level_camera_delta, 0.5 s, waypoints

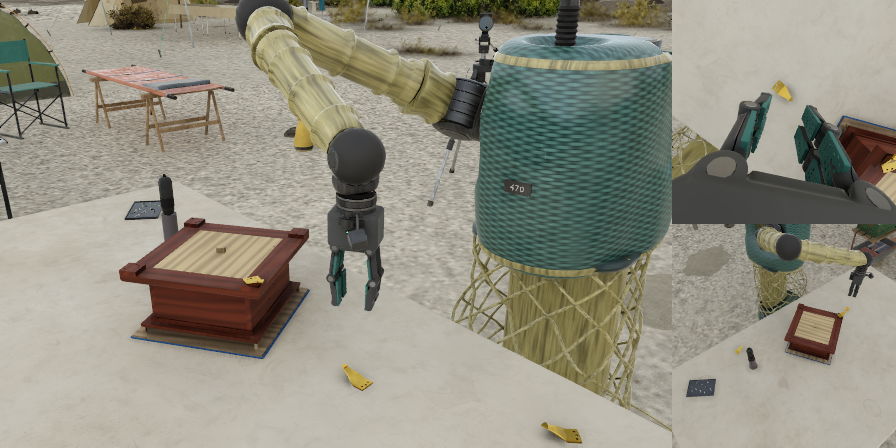R 27 484 906, -1 100 1, -96 -1 29, 42. Base. Camera 661, 0 37 93, 100 1 0

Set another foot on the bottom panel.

R630550440499567500500 B500500500
